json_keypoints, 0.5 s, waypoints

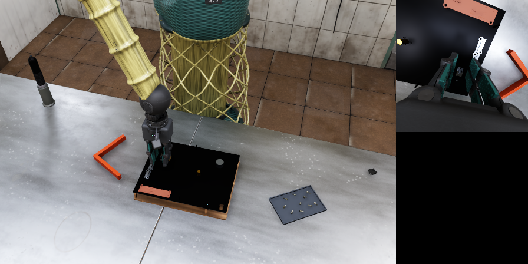R 671 -240 839, 5 -2 -100, -37 -93 0, 29. Base. Camera 1447 -219 1762, -68 9 -73, 13 99 0
{"arm": {"points": [665.5, -237.4, 958.9, 680.5, -216.7, 839.2, 662.5, -262.3, 839.1]}, "base": [0.0, 0.0, 0.000]}

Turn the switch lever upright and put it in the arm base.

{"arm": {"points": [664.7, -237.5, 972.3, 681.8, -211.7, 852.5, 660.2, -268.1, 852.5]}, "base": [-0.1, 0.0, -0.001]}
